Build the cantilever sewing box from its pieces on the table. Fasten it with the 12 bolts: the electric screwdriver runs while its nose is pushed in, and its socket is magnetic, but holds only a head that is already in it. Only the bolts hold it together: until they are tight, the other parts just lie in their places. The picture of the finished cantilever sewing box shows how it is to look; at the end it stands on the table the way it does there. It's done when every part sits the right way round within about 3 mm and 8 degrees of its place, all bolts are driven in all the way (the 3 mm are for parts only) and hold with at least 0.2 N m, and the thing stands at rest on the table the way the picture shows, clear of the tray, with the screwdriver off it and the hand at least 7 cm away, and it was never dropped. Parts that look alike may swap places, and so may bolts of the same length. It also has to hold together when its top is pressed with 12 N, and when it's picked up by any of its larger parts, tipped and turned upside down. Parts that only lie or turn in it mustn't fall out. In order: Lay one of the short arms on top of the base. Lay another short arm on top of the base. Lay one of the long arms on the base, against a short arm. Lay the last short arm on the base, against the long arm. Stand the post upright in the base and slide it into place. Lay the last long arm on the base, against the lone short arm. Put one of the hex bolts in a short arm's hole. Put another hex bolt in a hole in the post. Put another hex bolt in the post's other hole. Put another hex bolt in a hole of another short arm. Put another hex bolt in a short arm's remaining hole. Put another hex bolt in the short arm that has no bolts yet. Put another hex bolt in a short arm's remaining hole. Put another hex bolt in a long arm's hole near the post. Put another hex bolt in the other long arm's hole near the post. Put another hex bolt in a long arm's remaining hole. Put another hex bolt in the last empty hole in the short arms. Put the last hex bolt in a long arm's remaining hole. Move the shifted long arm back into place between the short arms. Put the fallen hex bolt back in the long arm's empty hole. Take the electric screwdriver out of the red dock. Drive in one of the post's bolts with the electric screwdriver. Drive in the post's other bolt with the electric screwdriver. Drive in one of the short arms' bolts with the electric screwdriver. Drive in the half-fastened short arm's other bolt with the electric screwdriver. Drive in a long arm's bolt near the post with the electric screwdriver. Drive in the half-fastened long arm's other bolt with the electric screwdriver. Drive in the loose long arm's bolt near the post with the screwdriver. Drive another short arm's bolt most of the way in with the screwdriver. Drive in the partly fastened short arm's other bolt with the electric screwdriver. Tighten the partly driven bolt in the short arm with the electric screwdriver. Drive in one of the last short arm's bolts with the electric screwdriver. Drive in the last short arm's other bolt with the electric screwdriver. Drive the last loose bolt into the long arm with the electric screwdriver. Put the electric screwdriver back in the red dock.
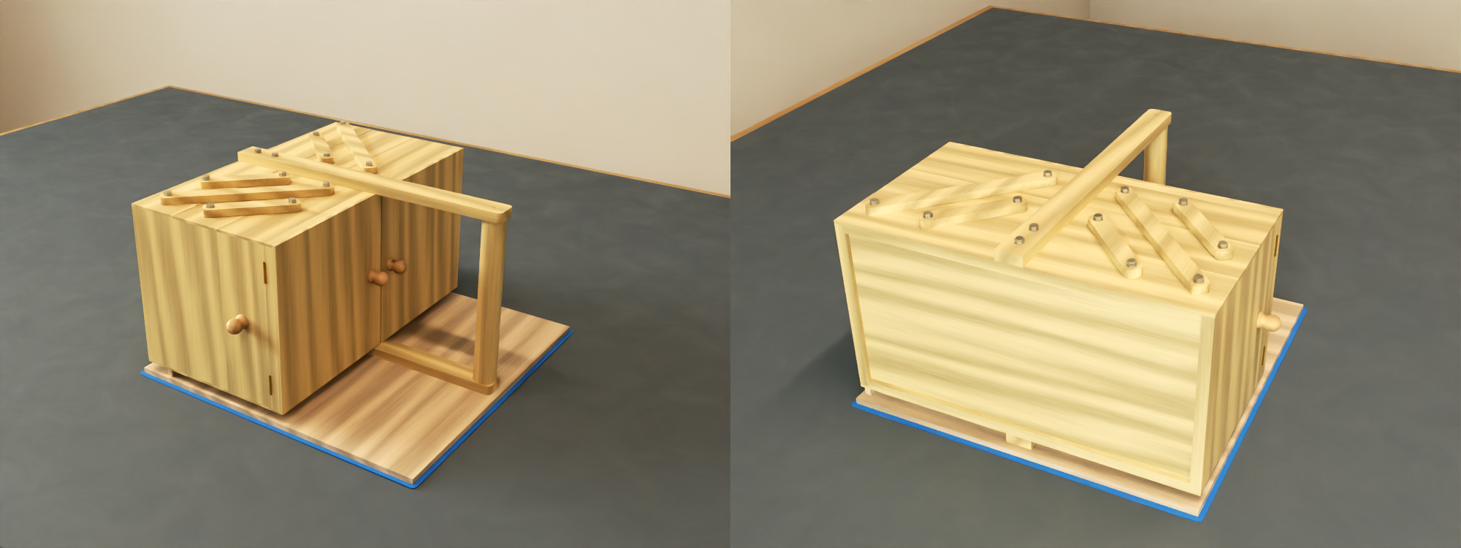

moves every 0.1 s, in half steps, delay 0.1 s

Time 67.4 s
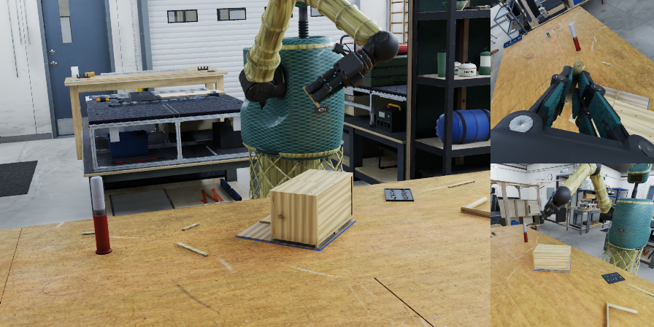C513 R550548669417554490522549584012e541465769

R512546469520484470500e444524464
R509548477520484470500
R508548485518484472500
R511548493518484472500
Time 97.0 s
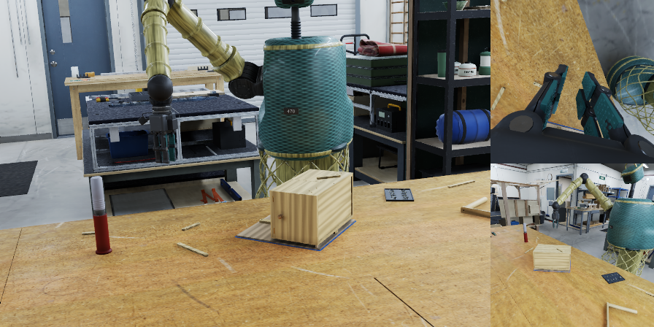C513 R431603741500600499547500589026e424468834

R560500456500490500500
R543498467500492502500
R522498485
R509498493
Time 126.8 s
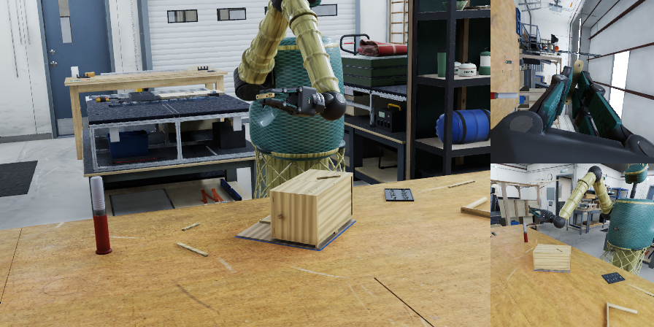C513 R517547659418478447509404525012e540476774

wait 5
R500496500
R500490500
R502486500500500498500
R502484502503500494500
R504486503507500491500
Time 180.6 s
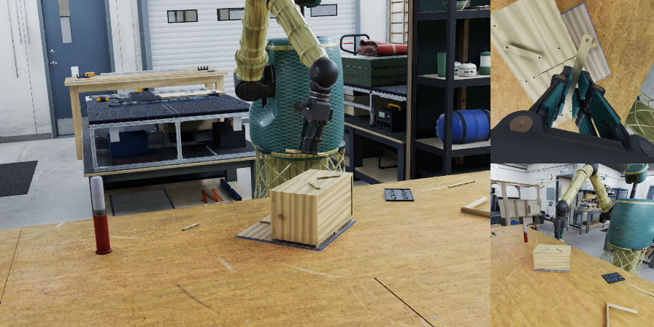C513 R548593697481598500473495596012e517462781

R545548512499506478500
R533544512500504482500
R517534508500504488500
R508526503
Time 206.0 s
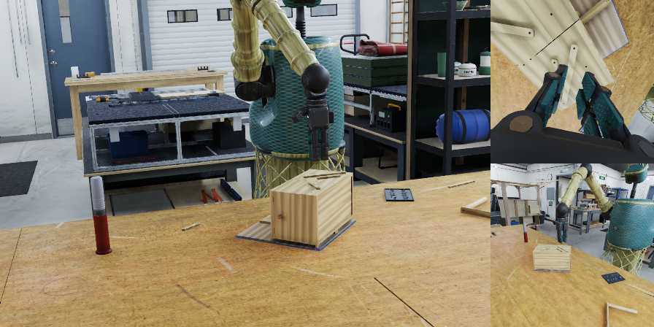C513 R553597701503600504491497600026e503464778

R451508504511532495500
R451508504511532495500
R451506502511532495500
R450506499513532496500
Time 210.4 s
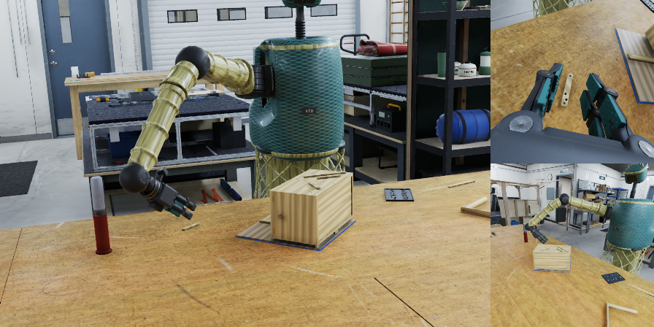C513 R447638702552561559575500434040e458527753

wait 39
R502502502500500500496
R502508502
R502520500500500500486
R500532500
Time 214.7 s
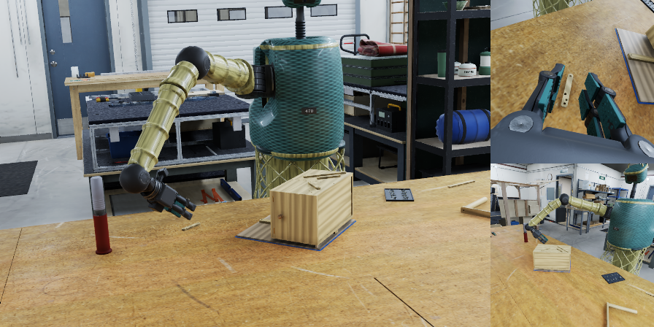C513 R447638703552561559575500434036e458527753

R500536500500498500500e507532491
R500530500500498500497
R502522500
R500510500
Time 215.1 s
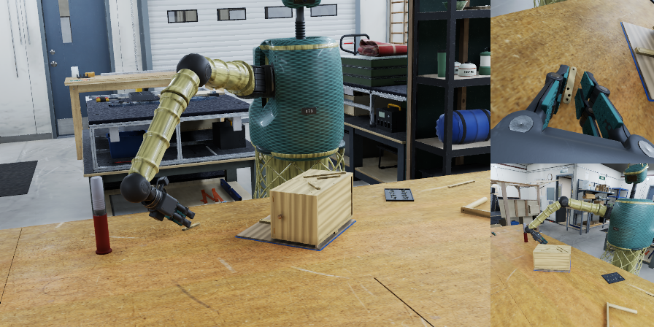C513 R447646702552561560576500435022e458534752

R500504500
hold
R502500500
hold
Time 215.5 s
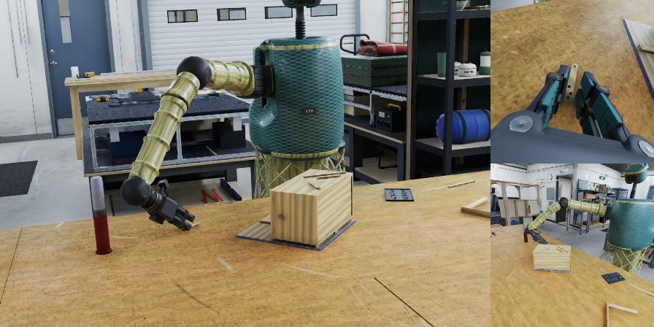C513 R447647702552561560576500435022e458535751

hold
hold
hold
hold
hold
hold
hold
R502500502
R502502502
hold
R502498500
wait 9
R500500502500500500488
hold
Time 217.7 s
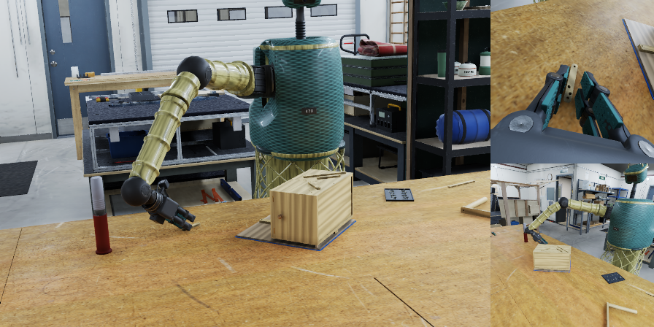C513 R447647702552561560576500435022e458535751

R500498500
hold
hold
R502498500
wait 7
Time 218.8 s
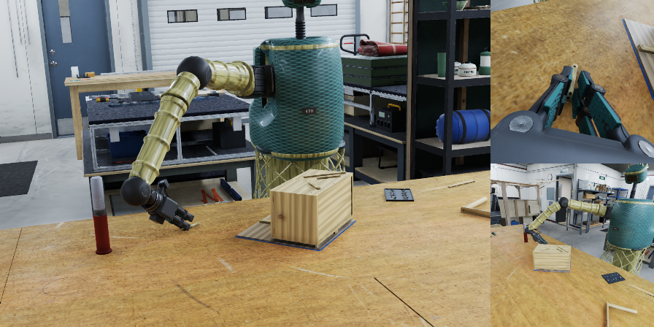C513 R447647702552561560576500435012e458535751

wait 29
R502494500
R500486500
R506476497
R518468486
R532464474
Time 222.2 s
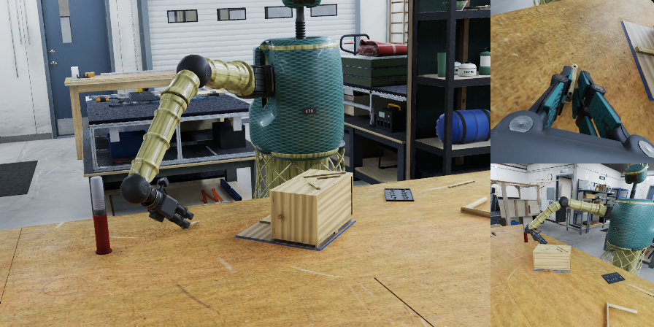C513 R447645702552561560576500434012e458533752

R541470461
R542480459
R530490468
R519494480495494493500
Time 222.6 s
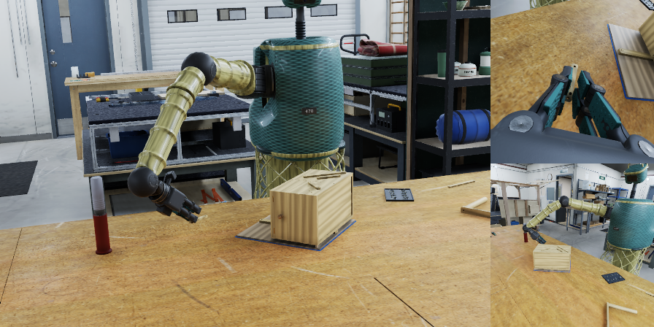C513 R455639695551561560576500435012e463533750

R507498493484482482500
R502498498470466468500
R500498500458450450500
R500498500449440441500
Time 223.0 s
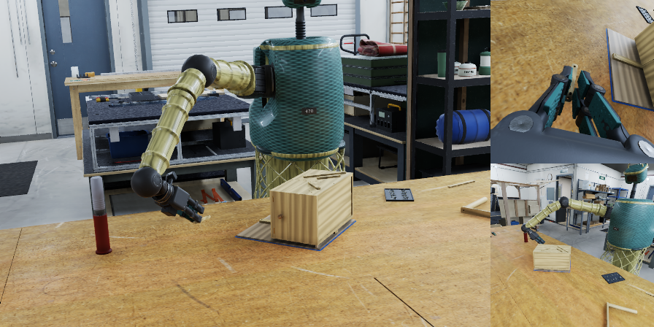C513 R457638692551562560583483446012e462534750

R500500502446438438500
R502500500444436436500
R502500500444436436500
R500500500446436438500
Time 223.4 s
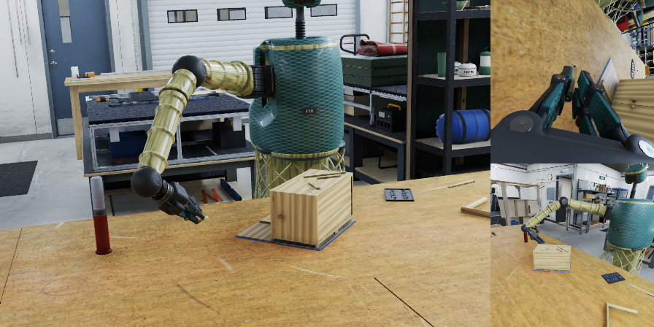C513 R457638692552561560576434502012e453535754

R500498500446436438500
R502498500446436438500
R500498500446436438500
R500498500446436436500
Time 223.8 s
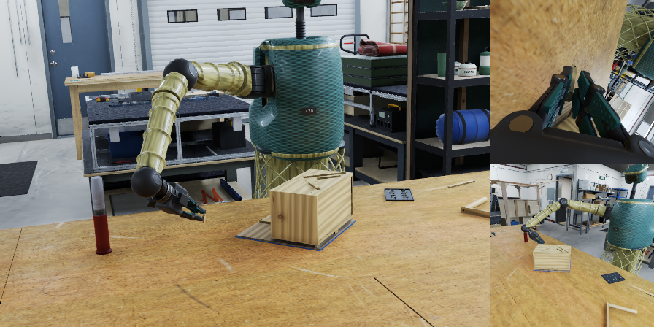C513 R457638692552561560526422558012e445537757

R500498500444436436500
R502500502444436438500
R502498502446436438500
R500498500451442443500
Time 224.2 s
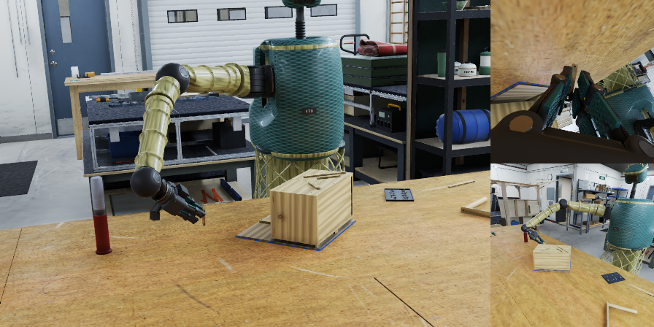C513 R457638692552562559460456581012e438541760

R502498498462454455500
R502502500474470470500
R502510502488486486500
R500512500
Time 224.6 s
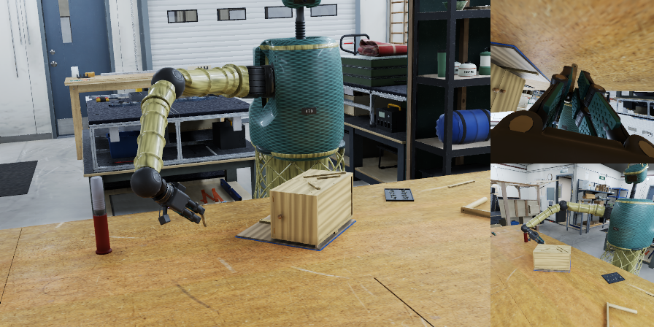C513 R457639691552562559426498567012e435544762

R497510494
R491508489497500504500
R488506484493500507500
R486504482486500512500
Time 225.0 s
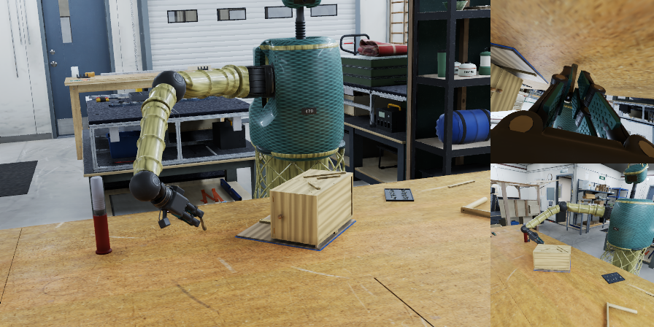C513 R456641690551562559425500566012e436547761

R486504482480500517500
R486502482475500521500
R486502482475500523500
R488504482475500523500
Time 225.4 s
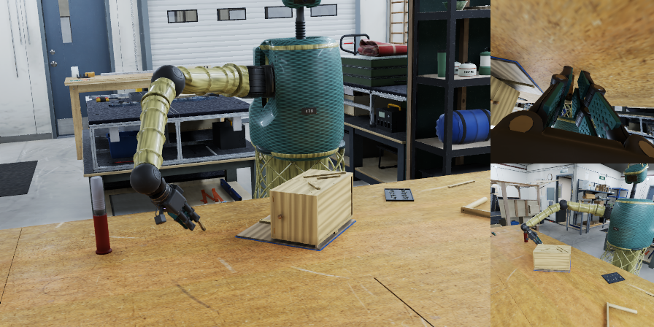C513 R453642686544575550425500566012e435541763

R488506484475500521500
R489508489475500521500
R489510490475500521500
R493510493475500521500
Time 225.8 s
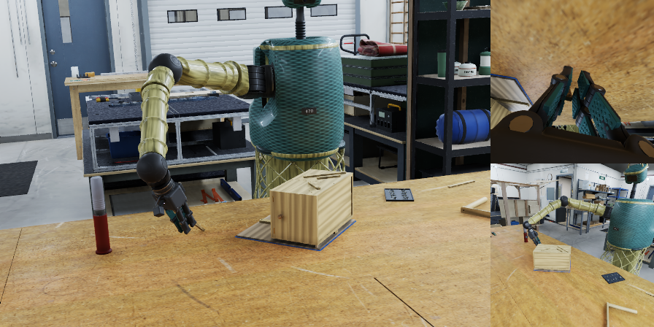C513 R450644683531588536425500566012e433531766

R493512493475500523500
R495514493475500523500
R497514496475500523500
R498514500477500521500
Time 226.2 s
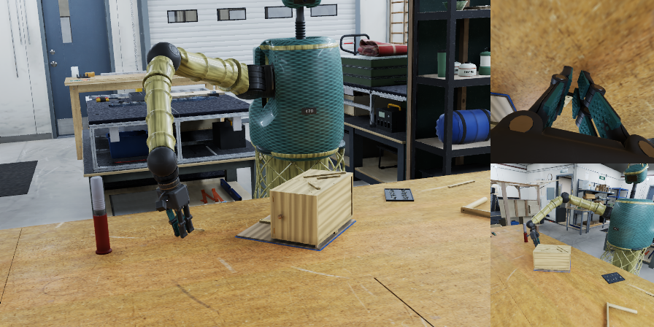C513 R448647681516597519424500566012e432522769

R500510500480500517500
R500508500484500514500
R500508500489500511500
R500504500491500507500
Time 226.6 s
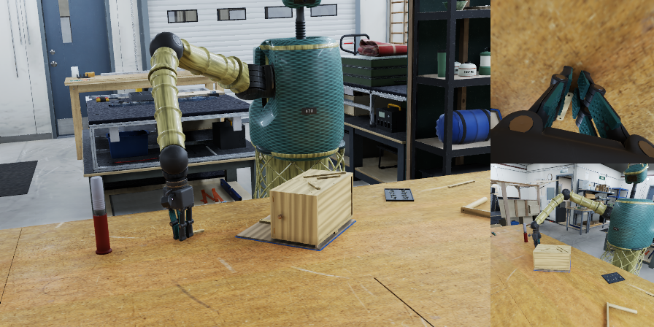C513 R448650681503600504424500565012e435514770

hold
hold
R502500500
hold
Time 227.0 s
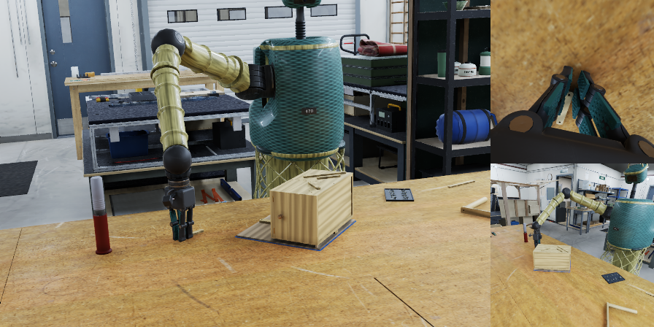C513 R447650681500600500424500566012e436512770

hold
hold
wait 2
R500498500500500500509
hold
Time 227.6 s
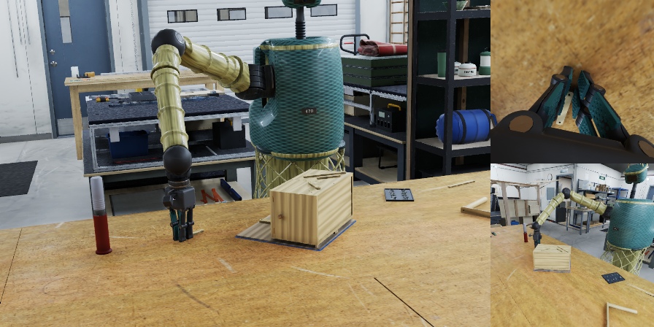C513 R448651681500600500424500565012e436512770

hold
hold
R502500502
R503500504
R509498507
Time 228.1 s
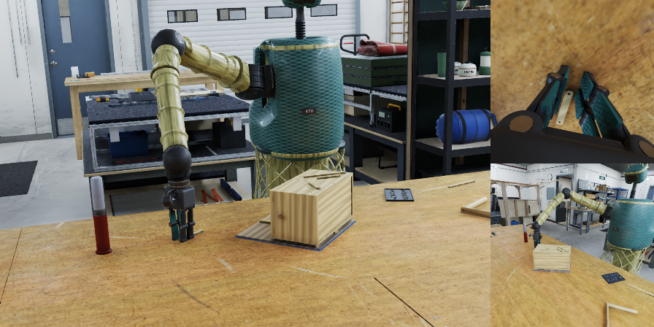C513 R447651681500600500424500565021e436512770

R518498516
R527498528
R531496536
R531496538
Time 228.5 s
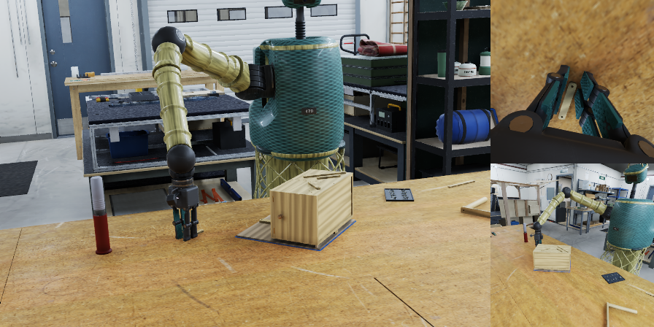C513 R451651684500600500424500565021e437510770

R524496529
R516498518
hold
hold
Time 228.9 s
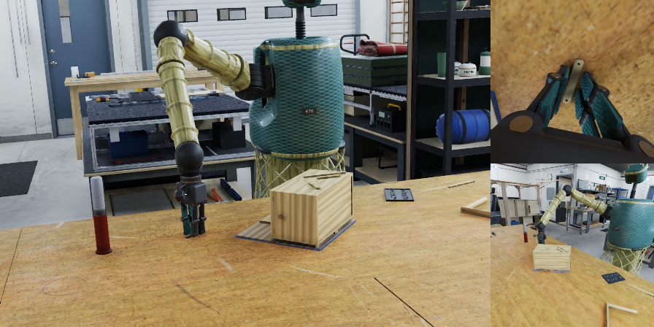C513 R456650690500600500424500565021e438505771

R502498500
hold
hold
hold
hold
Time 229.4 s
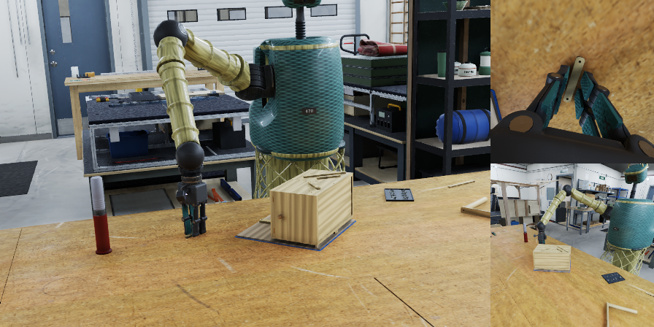C513 R456650691500600500424500565021e439505771

hold
R500500500500500500479
hold
hold
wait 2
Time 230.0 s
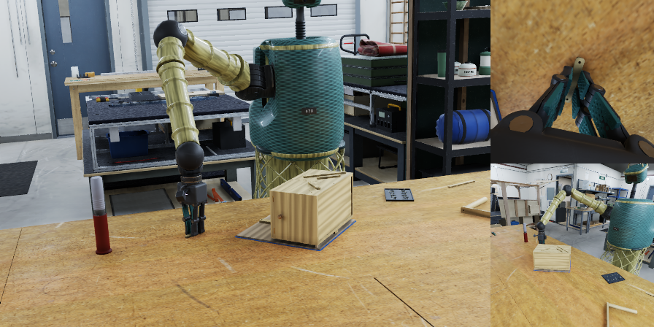C513 R456650691500600500424500565012e438505771

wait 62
R502496500
R502490500
R502484500500502500500
R504478503500504500500
R510472503500508500500
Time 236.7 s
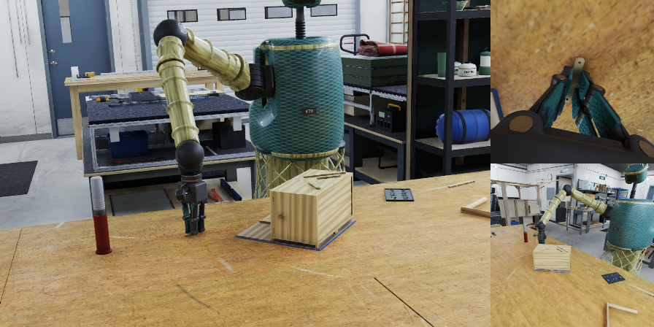C513 R456649690500600500425500566012e438504772

R516468504500514502500
R522466505502522502500
R527468506502528500500
R532472504500534500500
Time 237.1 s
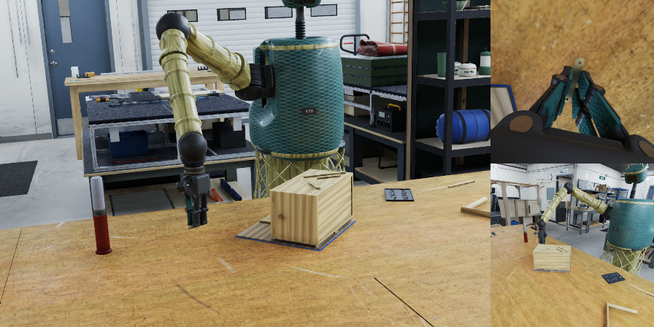C513 R459642691500600500432500573012e442498773

R534476504500536500500
R536478505500536500500
R534478504500538500500
R534478504500538500500
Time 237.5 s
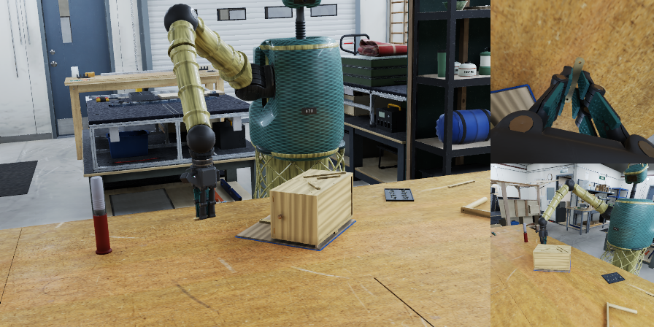C513 R466637692500600500453500588012e449491773

R537478507502538500500
R537478507502538500500
R540478505500536500500
R537478507500536500500
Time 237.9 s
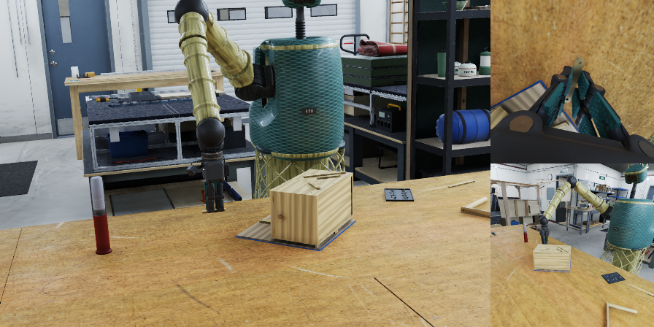C513 R473633693500600501480499598012e459485772

R535478509500538500500
R535476509500538500500e554470503
R535476507500536500500
R535476507500536500500
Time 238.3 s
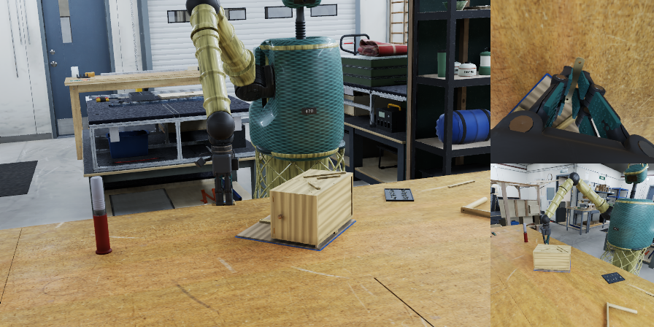C513 R481628695500600500508500600012e470479772

R535478507500538500500
R535478507500538500500
R537478507500538500500
R537478509502538500500
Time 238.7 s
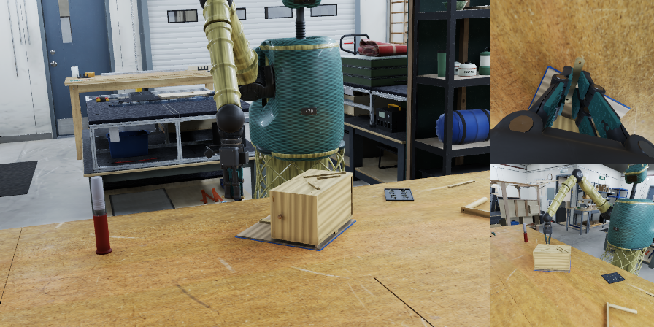C513 R489623696500600500536500593012e480473773

R537480509502538500500
R535480507500536500500
R536480505500536500500
R533478506500538500500
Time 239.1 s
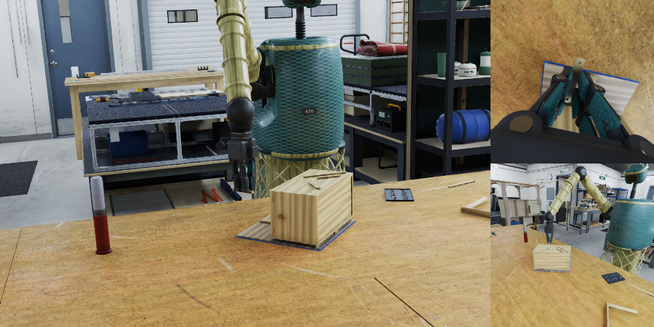C513 R496619698499600500560500580012e491469775

R533480506500538500500
R533480506500538500500
R535478509500536500500
R537476507500536500500
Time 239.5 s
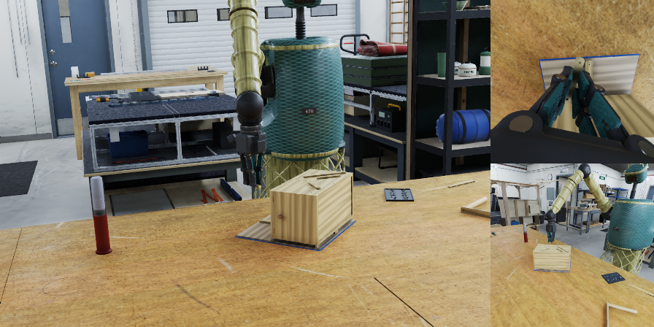C513 R503615699499600500580500560012e502466777

R537478507500538500500
R537480507500538498500
R535480507500538498500
R533478506500538500500
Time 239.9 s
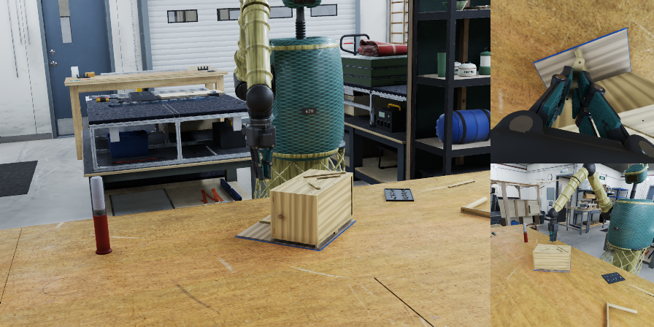C513 R511610700500600500594500535012e513462781

R533478508500536500500
R535482507500536500500
R535484507502538500500
R536486505502538500500
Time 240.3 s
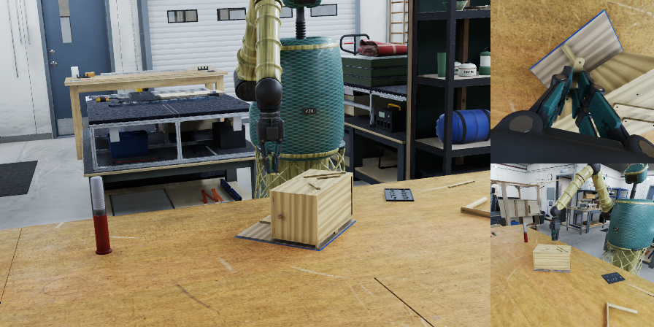C513 R519606702500600500600500508012e524460784

R536490505500536500500
R534492504500536500500
R533494506500538500500
R533496508500538500500e533500512
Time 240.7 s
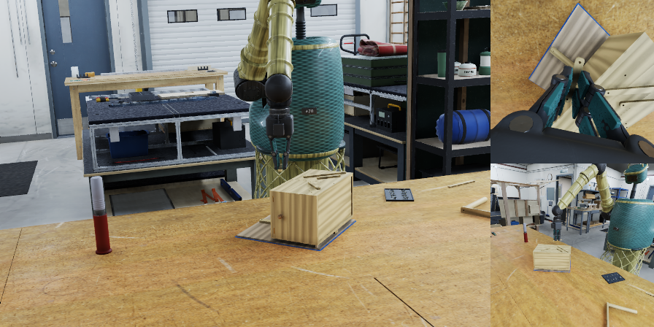C513 R526603703500600501598500480012e535461787

R535498509500538500500e521498511
R533498508500538500500e509496507
R533498508500536500500e499494506
R533496508500536498500e493492505
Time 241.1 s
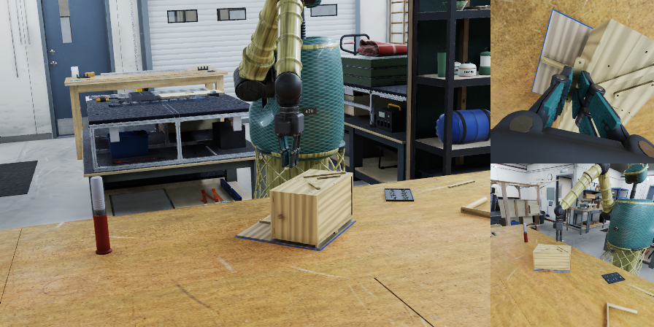C513 R533603705499600501588501453012e541460790

R533496506500538498500e497494506
R535496507500538500500e505496507
R536498505500538500500e505498505
R538500505500536500500e498498502
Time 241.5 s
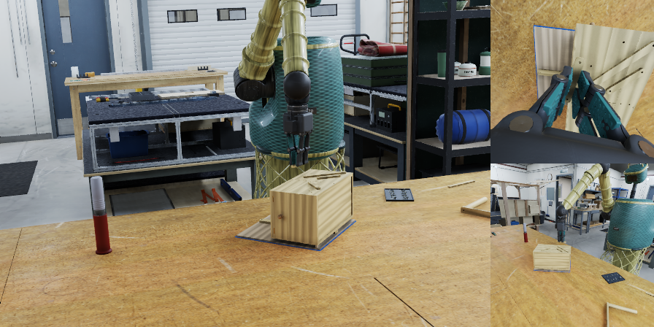C513 R540602706500600501572501430012e541459791

R536500505500536500500e494498501
R533498506500538500500e496496501
R533496506500538498500e501498504
R533500506500534498500e506500503
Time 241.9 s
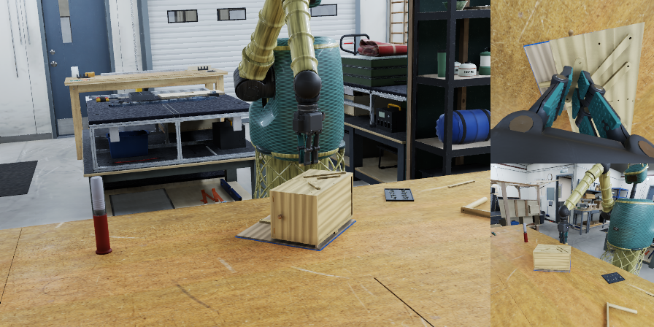C513 R548602707499600500550501413012e541459791

R529506506500530500500e504502499
R522510505500526500500e501504494
R518516502500520500500e499508492
R512518502500514500500e495508489
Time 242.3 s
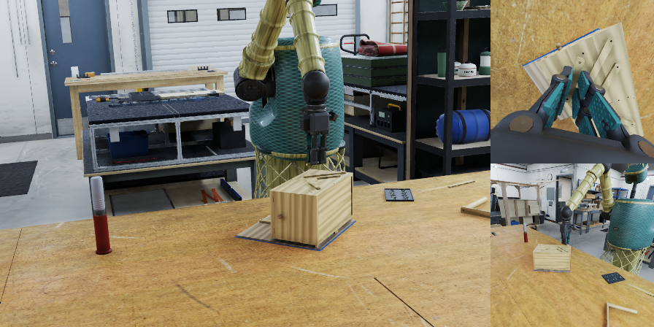C513 R554603708500600500528500404012e542459791

R506518501e492506487
R502514502
R502512502e493504493
hold
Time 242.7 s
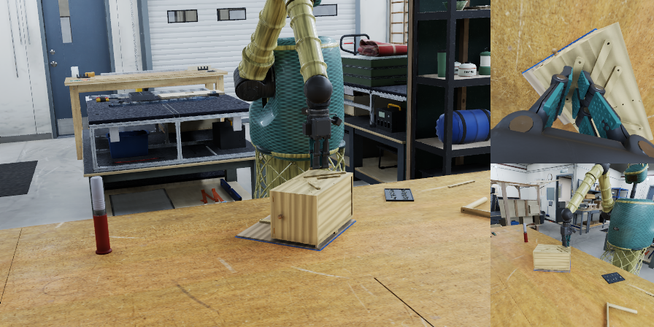C513 R556607709500600500522501402012e541461789

R500502500
hold
hold
hold
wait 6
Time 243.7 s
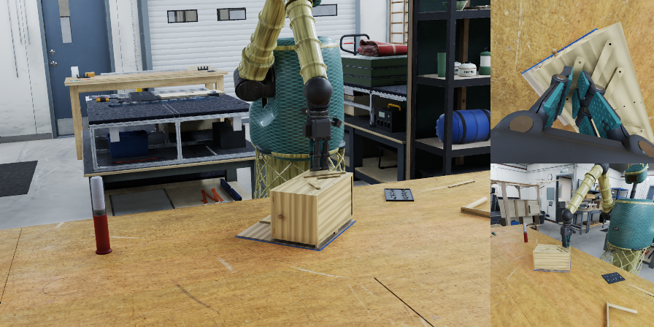C513 R556608709500600500522500403012e541461788

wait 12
R500502500
R500504500
R502508500
R502510498
R502510498
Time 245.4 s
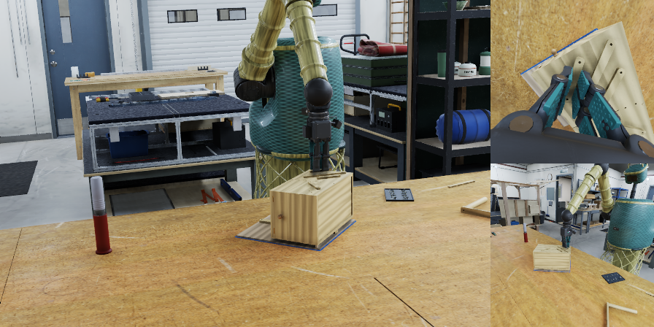C513 R556609709500600501522501403012e541462788

R502506500
R500504502
hold
R500500500
